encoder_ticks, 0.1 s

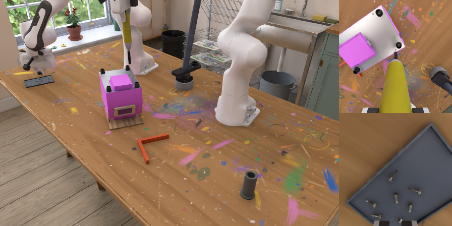R joints 9 33 -33 127 42 33 90, 531 -597 51, 1 7 -100, 54 -84 -5, 12. L joints 23 -18 29 121 9 76 -7, 328 -30 426, -1 2 -100, -82 -57 0, 34. Camera 1031 974 735, -58 -61 -54, -73 69 0
2151,2420,1669,3496,2524,2418,3070,12,2305,1846,2379,3425,2145,2908,1966,34

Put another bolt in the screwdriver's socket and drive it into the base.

2155,2449,1655,3485,2517,2392,3089,12,2305,1846,2379,3423,2146,2910,1965,0
